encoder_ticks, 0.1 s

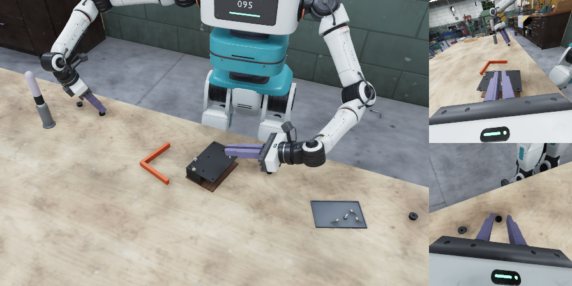R joints 64 79 -86 75 -76 90 -150, 309 -516 42, -34 25 -91, 60 80 0, 36. L joints 35 33 -41 77 -63 73 -87, 467 47 110, -10 -95 -31, -99 12 -3, 8. Torso joints 358. Base. Camera 1271 244 918, -70 -22 -68, -29 96 -1
2772,2944,1075,2901,1181,3067,339,36,2443,2425,1582,2921,1332,2877,1053,8,358,0,0,2048

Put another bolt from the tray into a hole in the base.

2772,2944,1075,2901,1182,3067,339,36,2414,2368,1589,2889,1363,2860,1021,7,358,0,0,2048
